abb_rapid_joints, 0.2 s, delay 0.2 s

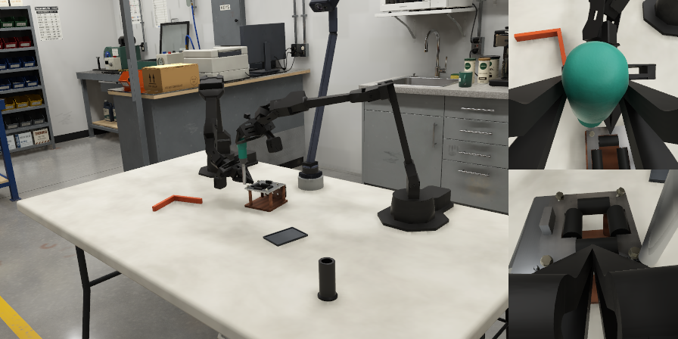R joints 45 16 122 95 46 -130, 271 -52 83, -14 87 -47, 99 16 0, 0. L joints 56 14 83 36 41 131, 307 -45 241, 5 -78 -62, -100 -6 0, 34. Camera 1430 1217 632, -65 -70 -28, -72 69 -6
T_ROB_R: MoveAbsJ [44.9,15.7,122.0,95.1,46.2,-130.4], vmax, fine, tool0;
T_ROB_R: g_MoveTo 0.0;
T_ROB_L: MoveAbsJ [56.4,13.8,83.4,36.4,41.2,131.4], vmax, fine, tool0;
T_ROB_L: g_MoveTo 34.0;

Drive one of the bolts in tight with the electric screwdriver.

T_ROB_L: MoveAbsJ [57.2,13.8,82.8,35.7,41.4,132.3], vmax, fine, tool0;
T_ROB_L: g_MoveTo 24.0;
